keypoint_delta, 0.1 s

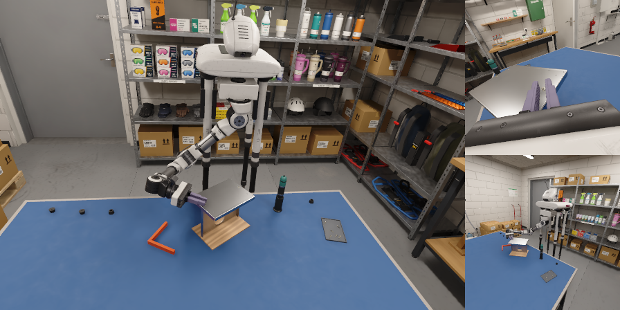R -75 735 870, 96 15 -23, -23 -1 -97, 13. Base. Camera 1700, 3 50 87, 100 -7 0

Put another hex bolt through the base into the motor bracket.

R505473502499514509495514492 B500500500
